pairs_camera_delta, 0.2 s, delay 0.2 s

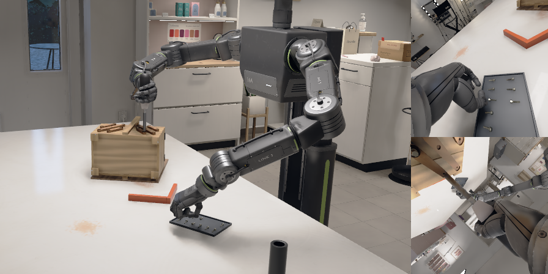R -220 -120 1719, -41 36 -84, 89 34 -29, 0, tips 13 40 102, 14 47 104, 4 30 99, -11 39 103, -23 39 90. L -55 225 1465, -4 88 47, 100 4 2, 3, tips 15 -28 90, 15 -51 91, 6 -37 62, -9 -34 55, -18 -33 50. Base. Camera 622, 4 -97 -26

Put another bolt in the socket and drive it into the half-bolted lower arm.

R: position x=+0 y=-3 z=-1 rotation rx=+0.0 ry=+0.1 rz=-0.1 thumb thumb_x=+6 thumb_y=+16 thumb_z=-8 index index_x=+3 index_y=-15 index_z=-7 middle middle_x=+0 middle_y=-2 middle_z=-1 ring ring_x=+0 ring_y=+0 ring_z=+0 little little_x=+0 little_y=-1 little_z=+0 | L: position x=+0 y=+0 z=+0 grip=+1 thumb thumb_x=+0 thumb_y=+0 thumb_z=+0 index index_x=+0 index_y=+0 index_z=+0 middle middle_x=+0 middle_y=+0 middle_z=+0 ring ring_x=+0 ring_y=+0 ring_z=+0 little little_x=+0 little_y=+0 little_z=-1 | base forward=+0 left=+0 turn_left=+0.0
